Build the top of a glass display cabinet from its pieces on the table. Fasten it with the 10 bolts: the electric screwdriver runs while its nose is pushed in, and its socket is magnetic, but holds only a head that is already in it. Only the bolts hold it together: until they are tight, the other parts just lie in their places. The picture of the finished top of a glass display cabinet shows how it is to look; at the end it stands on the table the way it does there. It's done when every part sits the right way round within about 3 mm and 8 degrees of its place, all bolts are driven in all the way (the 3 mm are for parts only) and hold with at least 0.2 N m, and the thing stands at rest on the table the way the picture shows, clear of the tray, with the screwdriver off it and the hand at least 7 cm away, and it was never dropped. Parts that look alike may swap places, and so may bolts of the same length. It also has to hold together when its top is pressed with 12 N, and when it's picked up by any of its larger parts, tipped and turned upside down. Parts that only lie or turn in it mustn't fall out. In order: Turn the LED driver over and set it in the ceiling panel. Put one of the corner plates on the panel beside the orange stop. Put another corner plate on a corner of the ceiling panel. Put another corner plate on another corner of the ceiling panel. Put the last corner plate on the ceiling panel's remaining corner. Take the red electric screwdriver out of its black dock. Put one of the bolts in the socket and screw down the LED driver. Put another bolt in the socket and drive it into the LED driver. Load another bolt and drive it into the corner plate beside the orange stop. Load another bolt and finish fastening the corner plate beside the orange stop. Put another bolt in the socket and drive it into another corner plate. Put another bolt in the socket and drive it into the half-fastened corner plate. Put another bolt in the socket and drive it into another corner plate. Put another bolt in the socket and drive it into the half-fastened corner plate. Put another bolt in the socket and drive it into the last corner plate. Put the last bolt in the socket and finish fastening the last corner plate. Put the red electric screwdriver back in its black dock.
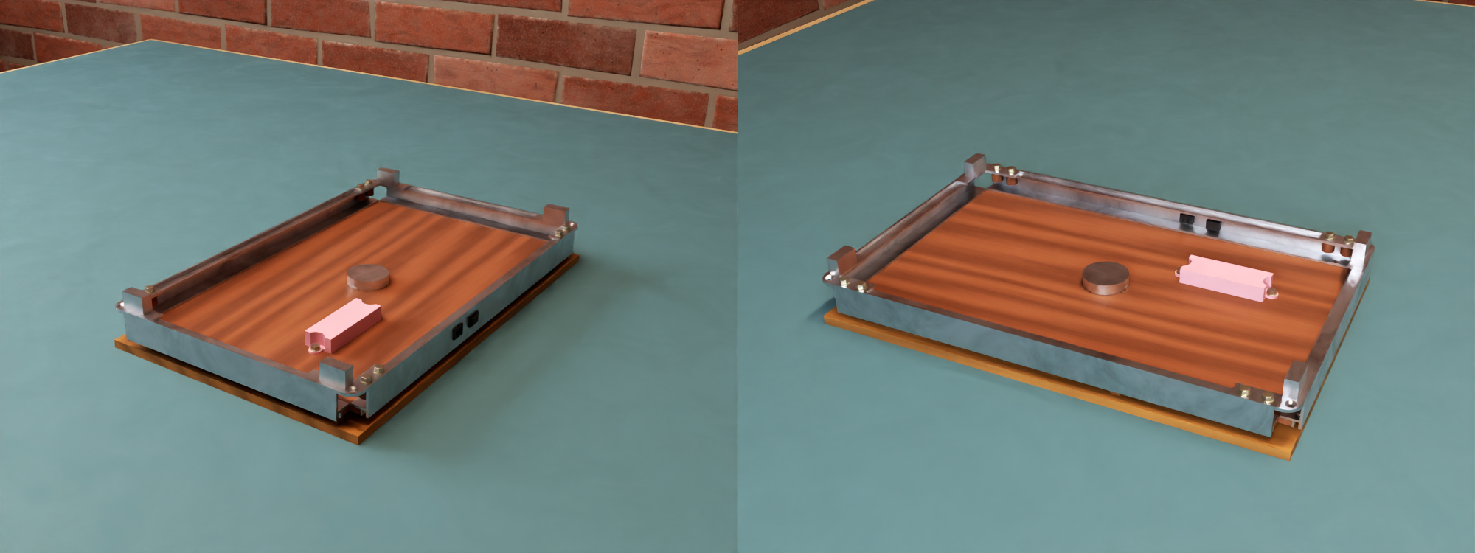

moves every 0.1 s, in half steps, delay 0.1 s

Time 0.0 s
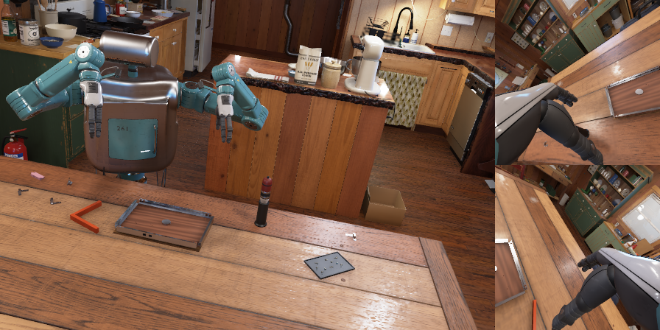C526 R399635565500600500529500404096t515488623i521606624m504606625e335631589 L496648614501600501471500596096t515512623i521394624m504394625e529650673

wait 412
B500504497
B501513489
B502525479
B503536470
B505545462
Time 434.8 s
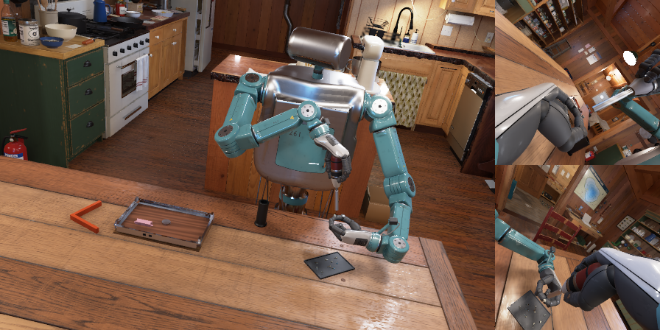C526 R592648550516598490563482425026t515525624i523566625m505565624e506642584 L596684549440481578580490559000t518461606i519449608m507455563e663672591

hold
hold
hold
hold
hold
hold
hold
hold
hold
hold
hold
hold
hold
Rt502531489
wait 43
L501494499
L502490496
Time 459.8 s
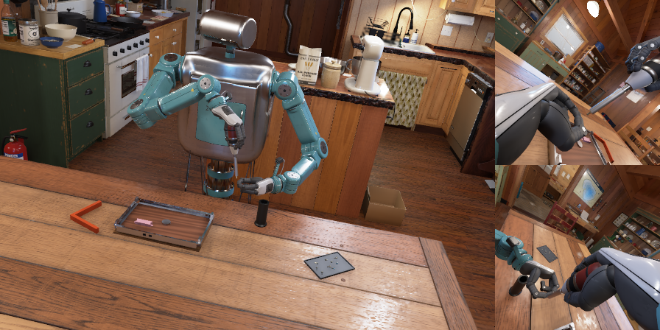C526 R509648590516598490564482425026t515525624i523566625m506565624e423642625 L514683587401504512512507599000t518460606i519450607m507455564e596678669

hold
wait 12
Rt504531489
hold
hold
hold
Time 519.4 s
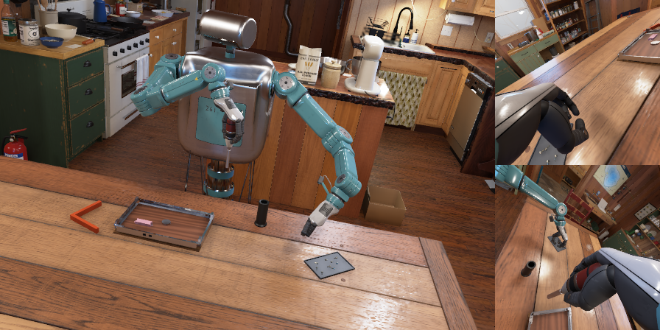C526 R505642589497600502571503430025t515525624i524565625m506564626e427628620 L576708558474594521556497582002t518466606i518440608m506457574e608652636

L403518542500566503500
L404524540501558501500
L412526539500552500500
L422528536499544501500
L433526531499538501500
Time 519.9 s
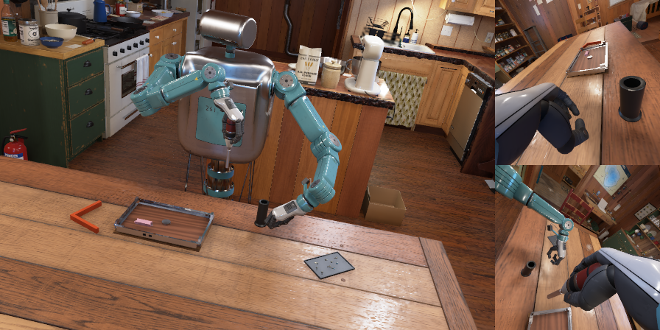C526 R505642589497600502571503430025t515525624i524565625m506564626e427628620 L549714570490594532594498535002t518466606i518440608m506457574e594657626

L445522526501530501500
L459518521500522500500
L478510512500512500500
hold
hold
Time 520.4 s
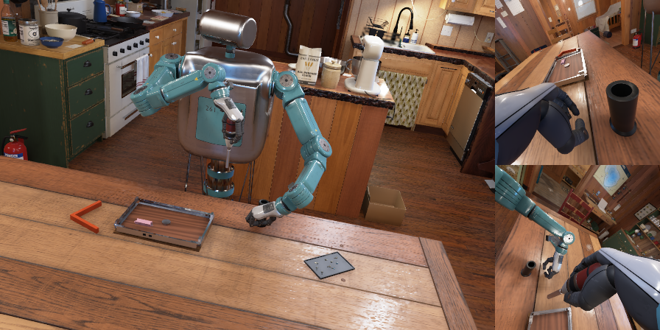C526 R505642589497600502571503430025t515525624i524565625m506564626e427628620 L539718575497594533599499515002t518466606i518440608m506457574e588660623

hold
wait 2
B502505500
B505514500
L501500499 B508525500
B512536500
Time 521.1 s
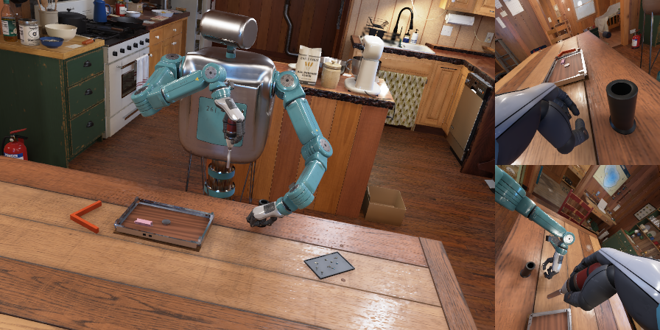C526 R507641588498600502571503430025t515525624i524565625m506564626e429628619 L541718574497594533599498515002t518466606i518440608m506457574e590660622

Rm500485493 B515544500
B518551501
B519556501
B520560500
B521561500
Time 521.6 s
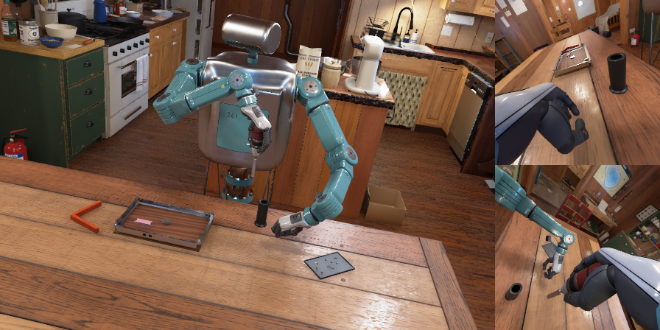C526 R531642575497600502571503430025t515525624i524565625m507564625e453628606 L565718561496594533599499515002t518466606i518440608m506457574e614660610

B521560500
Rt504534487 B520557500
B518553501
B516547501
B513539500
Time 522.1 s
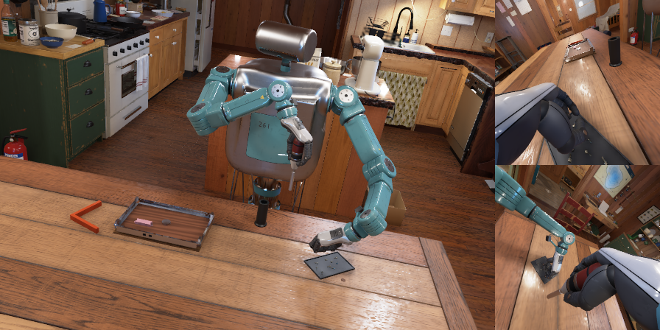C526 R562642558497600502571503430025t515524624i524565625m507564625e483628590 L596718545496594533599499515002t518466606i518440608m506457574e644660594

B510530500
B507520500
R497496503 B504510500
hold
hold
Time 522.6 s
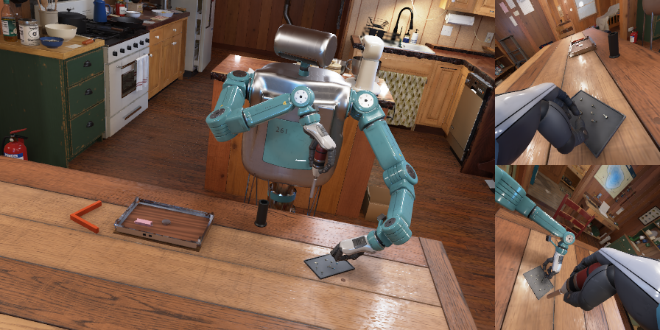C526 R576642551497600502571504430025t515524624i524565625m507564625e497628582 L610718537496594533599499515002t518466606i518440608m506457574e658660586

hold
hold
hold
hold
hold
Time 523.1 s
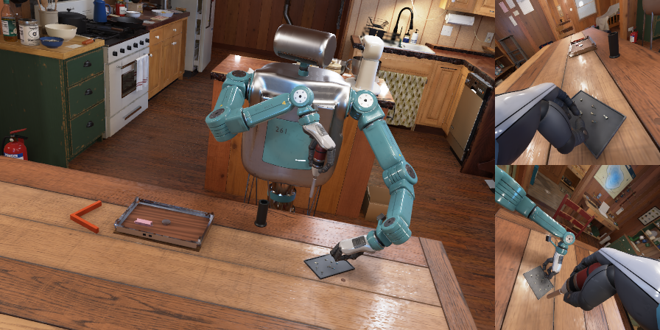C526 R576641551497600502571503430025t515524624i524565625m507564625e497628582 L609718537496594533599499515002t518466606i518440608m506457574e658660586

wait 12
L500508500
L497518500
L497522500
L499522499500502500500
L499516499
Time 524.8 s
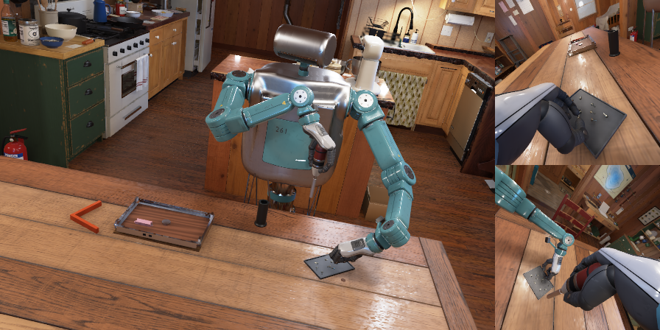C526 R576642551497600502571503430025t515524624i524565625m507564625e497628582 L609721537496594533599499515002t518466606i518440608m506457574e657660586

hold
hold
hold
hold
hold
hold
hold
Rt503534487
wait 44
L500500500500498500500
L500496500502480496500
L500492500503458489500
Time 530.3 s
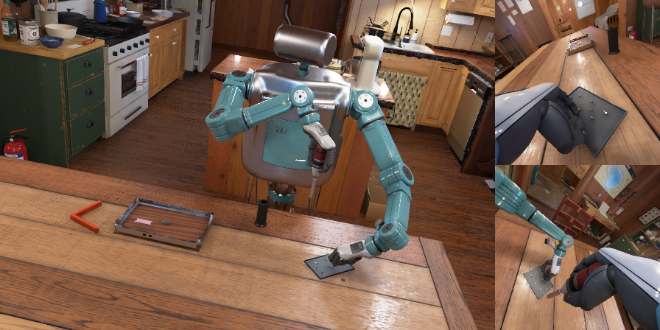C526 R576642551497600502571503430025t515524624i524565625m507564625e497628582 L609723537496594533599498516002t518466606i518440608m506457574e657661587

L500486503505438485500
L501484504505426485500
L504484510501420486500
L505484514498414486500
L505484517495412488500
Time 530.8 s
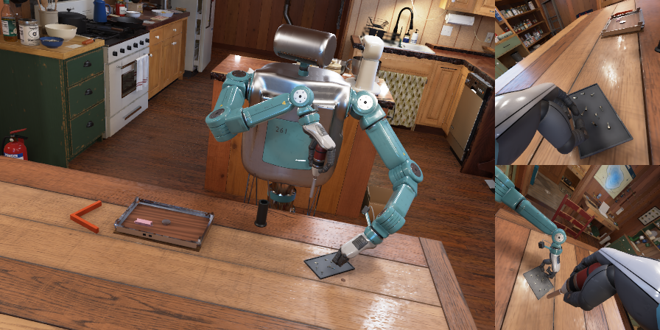C526 R576642551497600502571503430025t515524624i524565625m507564625e497628582 L609720538490594532575486564002t518466606i518440608m506457574e669661597

L503486519492412491500
L505494520489412494500
L507500520486410496500
L509504522484412501500
L510510520486416502500
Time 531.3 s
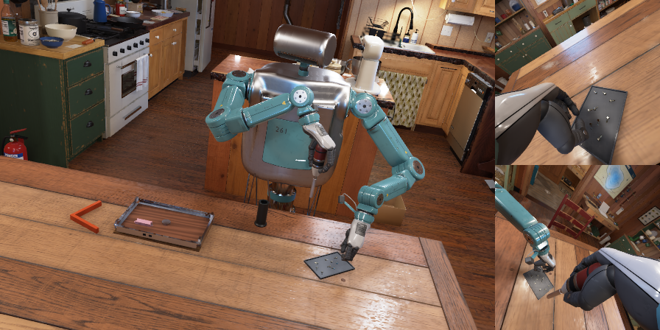C526 R576642551497600502571503430025t515524624i524565625m507564625e497628582 L610717542479597511505490599002t518466606i518440608m506457574e675666612

L510516520487422506500
L507522520488430508500
L506524519490440507500
L505524514493452507500
L502518509496470504500
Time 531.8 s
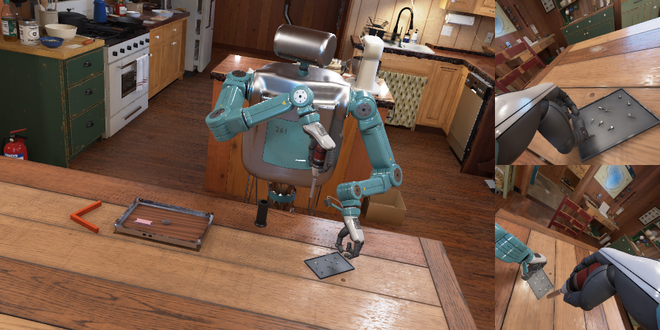C526 R576641551497600502571503430025t515524624i524565625m507564625e497628582 L612721546475595481439499579002t518466606i518440608m506457574e660681628

L501508504499488501500
hold
hold
hold
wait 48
L496502498500498500500
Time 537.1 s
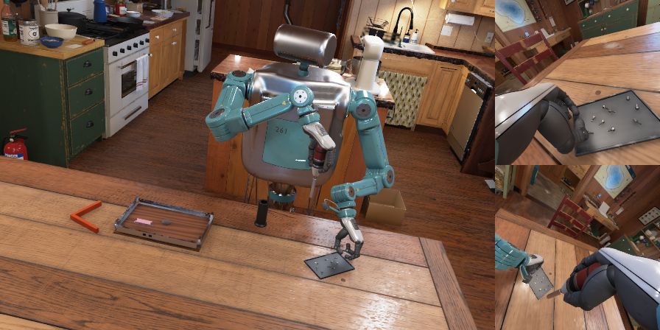C526 R576641551497600502571503430025t515524624i524565625m507564625e497628582 L612723546475594478432499573002t518466606i518440608m506457574e658682630

L490504495500496500500
L489506494500496500500
L490508495500496500500
L492508494
L492506494500498500500
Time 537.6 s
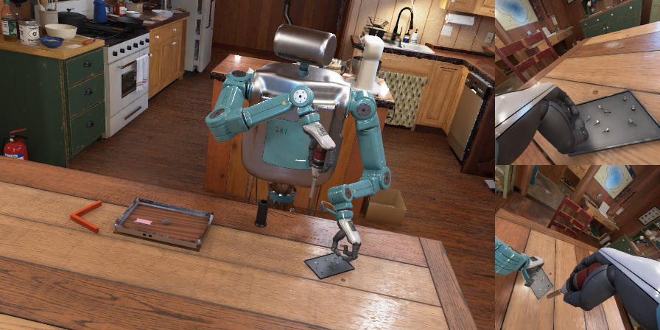C526 R576642551497600502571503430025t515524624i524565625m507564625e497628582 L610724545476594477430499571002t518466606i518440608m506457574e655683629

L493506495500496500500
L493506495
L493508495500498500500
L494508497
L496506498
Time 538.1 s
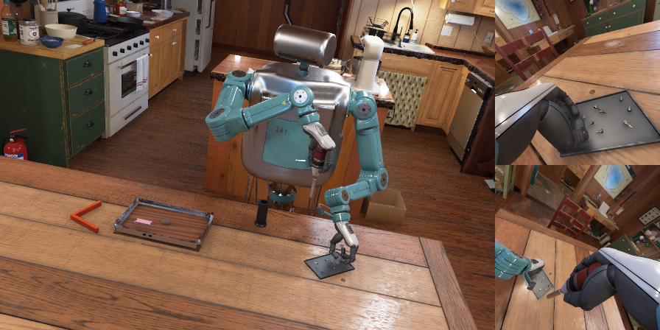C526 R576641551497600502571503430025t515524624i524565625m507564625e497628582 L608726544477594477428499570002t518466606i518440608m506457574e652684627

L497506500500498500500
L499508501
L500506500
L500504500
L500504500
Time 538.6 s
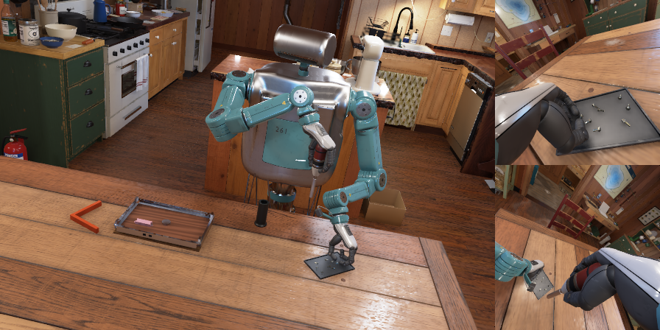C526 R576641551497600502571503430025t515524624i524565625m507564625e497628582 L608728544477594477428499569002t518466606i518440608m506457574e651685628

hold
L501504501
hold
hold
L500504500t499500500e506498495
L500506500
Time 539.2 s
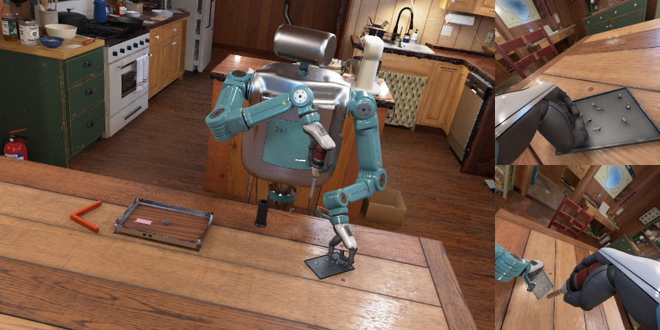C526 R576641551497600502571503430025t515524624i524565625m507564625e497628582 L608729544477594477428499569002t518466606i518441608m506457574e651685627

L500500500
hold
Lt499501501i499499501
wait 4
Lt500501501
L500504500
L500506500
hold
hold
hold
Lt501501501
hold
Lt501500501i500501500
Lt500496500i501505500
hold
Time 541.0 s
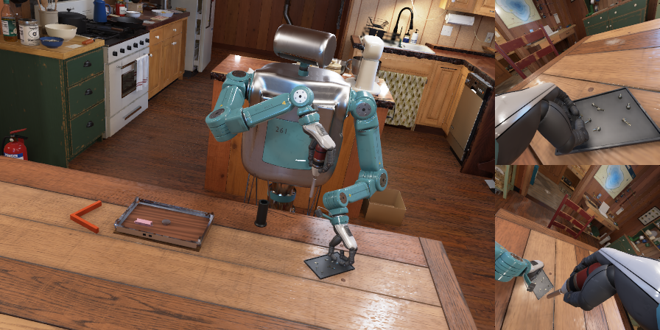C526 R576641551497600502571503430025t515524624i524565625m507564625e497628582 L608729544477594477428499569002t518466606i518441608m506457574e651685627

L500506500i500505500
Lt499498500i500504500
Li500504500
Lt499498500
Lt499497501
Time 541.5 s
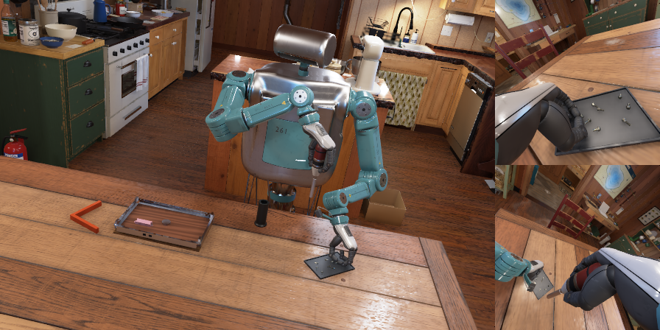C526 R576641551497600502571503430025t515524624i524565625m507564625e497628582 L608729543477594477428499569000t518461606i519448607m506457574e651685627

Lt500501500i500501500
Lt500499499i500502499m500500498
L500506500t500497497i501505497m500500497
Lt500496498m500500497
Lt500495498m500500497
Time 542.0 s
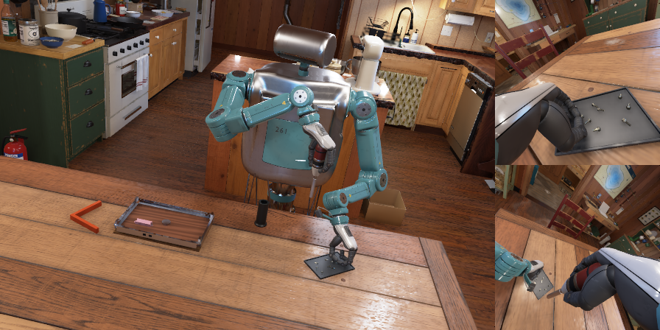C526 R576641551497600502571503430025t515524624i524565625m507564625e497628582 L608729543477594477428499569000t518461605i519448607m506457572e651685627

Lm500500497
L499502501m500500497
L499500501m500500497
L499494501m500500497
L500488500m500500497
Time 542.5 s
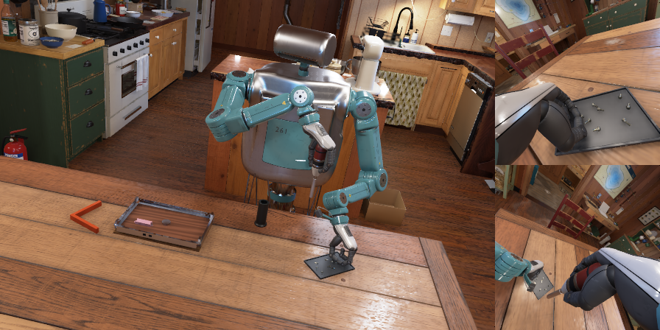C526 R576642551497600502571503430025t515524624i524565625m507564625e497628582 L607728544477594477428499569000t518461606i519448607m506457567e651685627

L500484500m500500497
L500484500m500499498
L500488500m500499498
hold
Lm500499499
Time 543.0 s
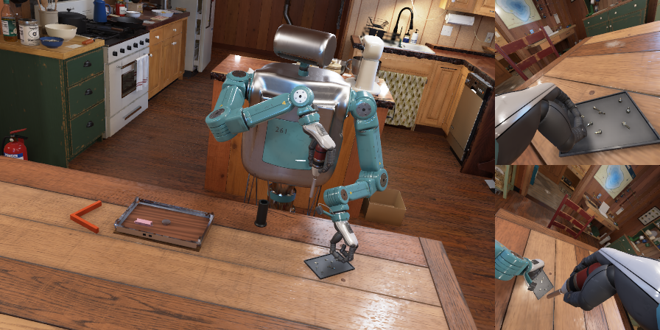C526 R576641551497600502571503430025t515524624i524565625m507564625e497628582 L608725544477594477428499569000t518461606i519448607m506456563e651685627

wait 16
Ri497485495
hold
hold
Li501505497
Rt503535487
hold
hold
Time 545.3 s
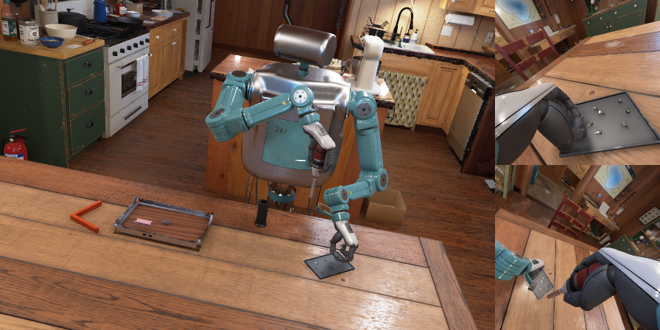C526 R576641551497600502571503430025t515525625i523565625m507564625e497628582 L608725544477594477428499569000t518461606i519448607m506455563e651685627

hold
hold
hold
Lt501496498
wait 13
Rt502534487
hold
hold
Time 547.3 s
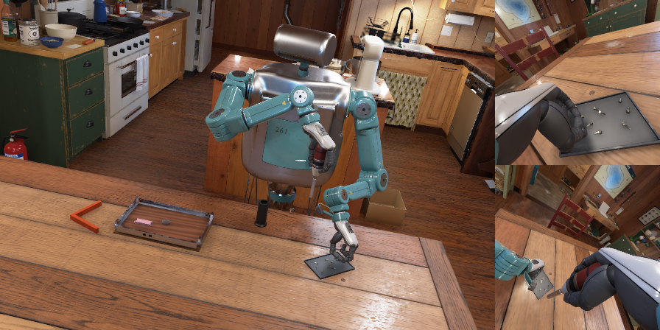C526 R576641551497600502571503430025t515524624i523565625m507564625e497628582 L608725544477594477428499569000t518461606i519448607m506455563e651685627

hold
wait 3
Ri499485495
R503502506496504493500 L496482498501506504500
R507510510491510481500i498485495 L492456500504512513500
R508514512489512475500m499485494 L489440499506522527500
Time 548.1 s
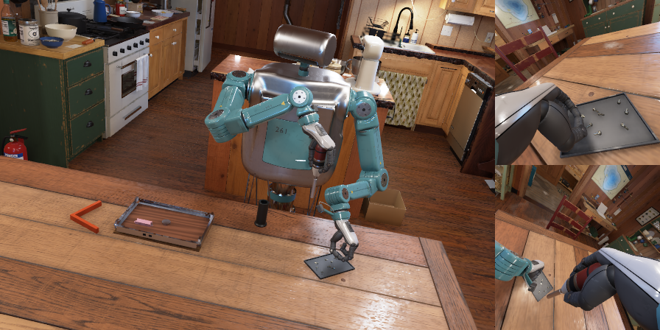C526 R576642552501600500570499428025t515525624i525565625m507564625e497629583 L607723544474594478430497571000t518461606i519448607m506455563e652684626

R510516508490510477500t503534487 L483438499508534541500
R513520502492506485500 L479442500510546553500
R512526495496504493500 L473446500510554561500
R509520495 L473450503509554564500
L474456504509552564500e548460481
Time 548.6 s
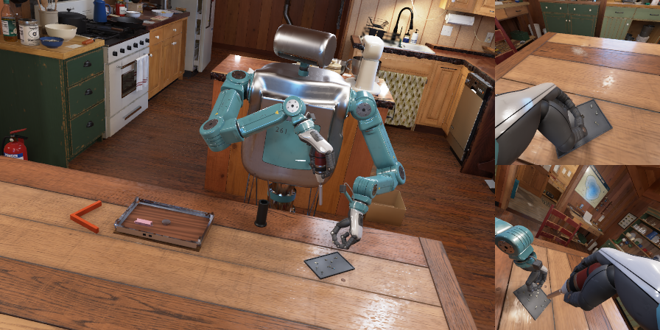C526 R580648552515599493564484424025t515525624i524565625m506564626e493639586 L600707545433574503468468589000t518461606i519448607m506455563e667677625

Ri498486495 L474460504509550564500e520478477
Rt503533487 L474462504508550566500
L471466504509552567500e460518458
L469466504508552568500
Rt503534487 L463466507507552567500t500496498
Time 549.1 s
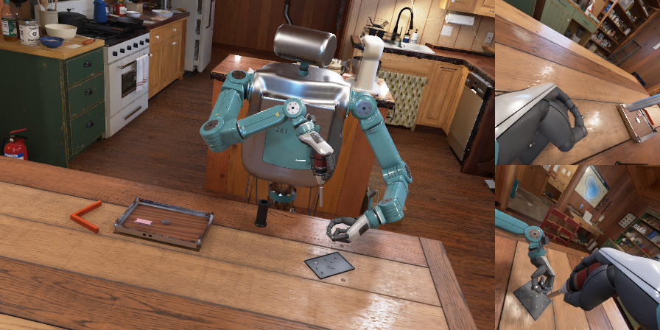C526 R580648552515599493564485424025t515524624i524565625m506564626e493639586 L591694548415520549540462584000t519461606i519449607m506455563e665675614

L466468510504548561500
L470472511504542555500
L473476511503536545500
L475480509502530536500
L486488505502516520500
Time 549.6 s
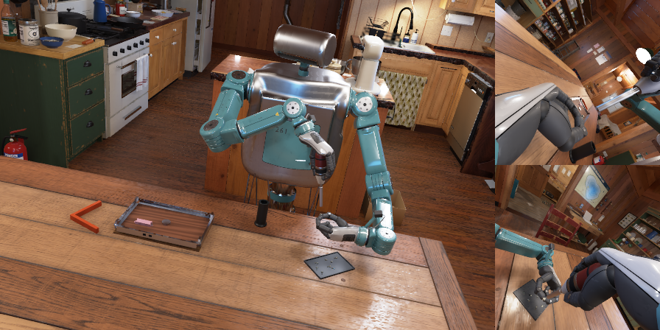C526 R580648552515599493564485424025t515525624i524565625m506564626e493639586 L584685552438482577579488560000t518461606i519449607m506455563e645676598

L496496501500506506500
R500498500
hold
hold
hold
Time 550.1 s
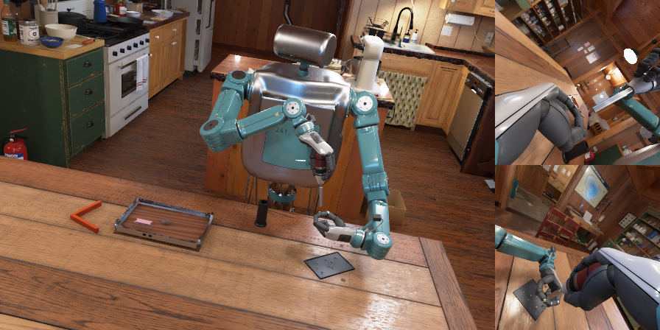C526 R580648552515599493564485424025t515525624i524565625m506564626e493639586 L584685552441481578581490558000t518461606i519449607m506455563e643675596

hold
hold
Rt504534487
hold
hold
Ri497485495
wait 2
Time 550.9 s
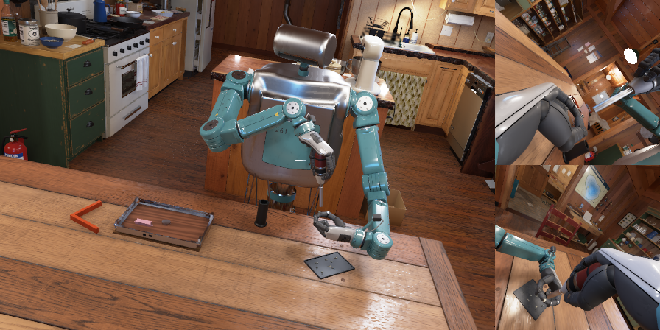C526 R580648552515599493564485424025t515525624i524565625m506564626e493639586 L584685552441481578581490558000t518461606i519449607m506455563e643675596

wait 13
Rt503534487
hold
hold
hold
hold
hold
Rm499485493
hold
hold
hold
Rt503535486
hold
hold
hold
hold
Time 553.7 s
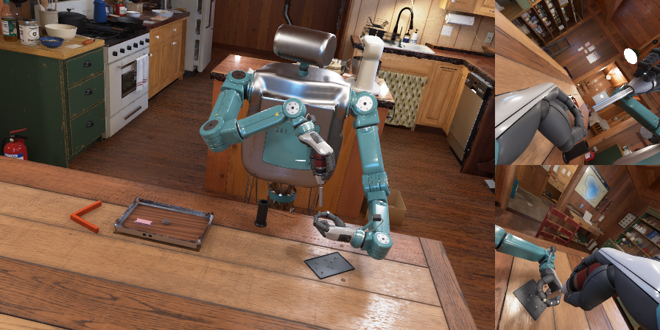C526 R580648552515599493564485424025t515525624i523565625m505564625e493639586 L584685552441481578581490558000t518461606i519449607m506455563e643675596

hold
hold
hold
hold
hold
hold
hold
Lt499496498
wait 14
Rt502535487
hold
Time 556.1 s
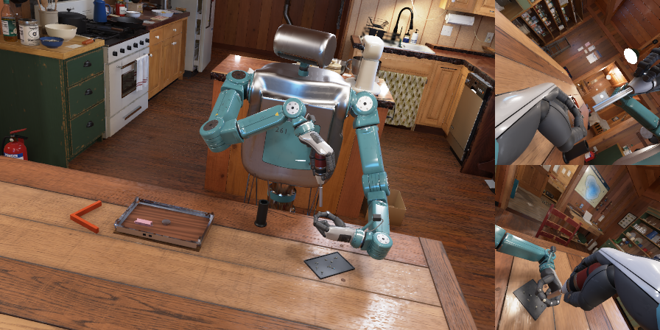C526 R580648552515599493564485424025t515525624i523565625m505564625e493639586 L584685552441481578581490558000t518461606i519449607m506455563e643675596

hold
L500498500
L500492500
L501486499
L501484499
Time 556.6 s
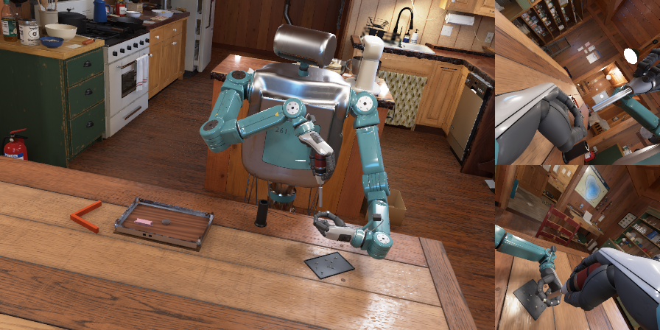C526 R580648552515599493564485424025t514525624i523565625m505564625e493639586 L584684552441481578581490558000t518461606i519449607m506455563e644675597

L501484499i501504498
L501484499
L501486499t500495497
L500490500
L501494501
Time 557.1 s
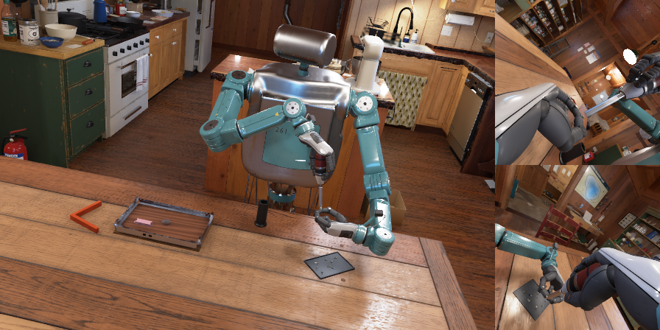C526 R580648552515599493564485424025t514525624i523565625m505564625e493639586 L584680552441481578581490558000t518461606i520449608m506455563e645675597

L501496501
L500496500
Rt503535486 L499498501
hold
hold
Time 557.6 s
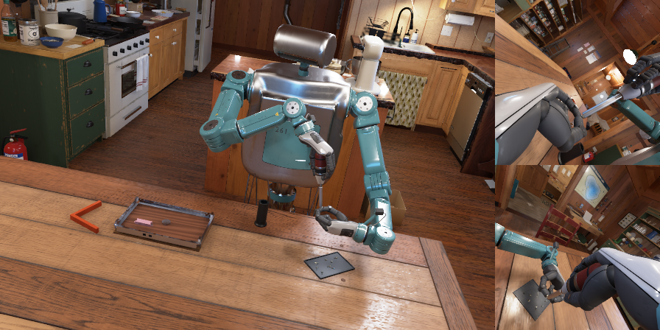C526 R580648552515599493564484424025t514525624i523565625m505564625e493639586 L584679552441481578581490558000t518461606i520449608m506455563e645675597

L499498501
hold
hold
L500500503
L500500503500504500500
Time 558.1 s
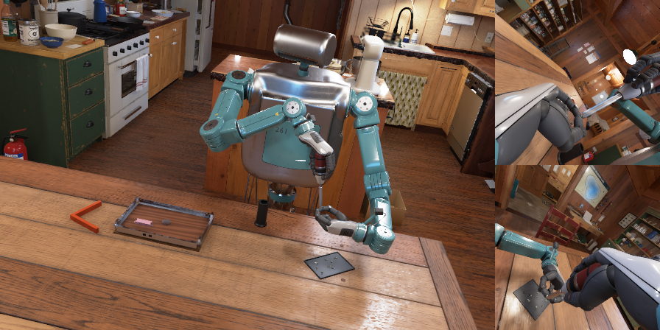C526 R580648552515599493564485424025t514525624i523565625m505564625e493639586 L584679552441481578581490558000t517461606i520449608m506455563e645676598

L499498501499510496500
L497498500497516494500
L499498499497520494500t501496498
L500498500499516496500
hold
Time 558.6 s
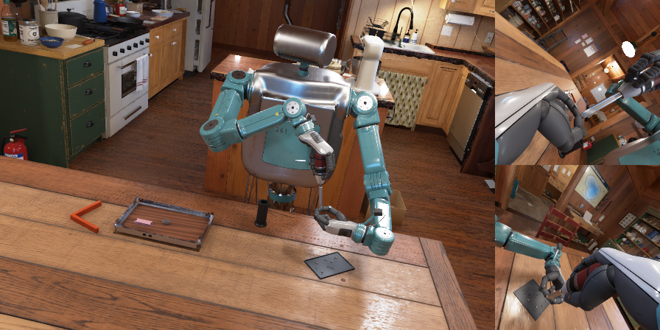C526 R580648552515599493564485424025t514525624i523565625m505564625e493639586 L584679552450484585587488549000t517461606i520449608m506455563e643672591

L499498501499502499500
hold
hold
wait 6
Lt502496498
hold
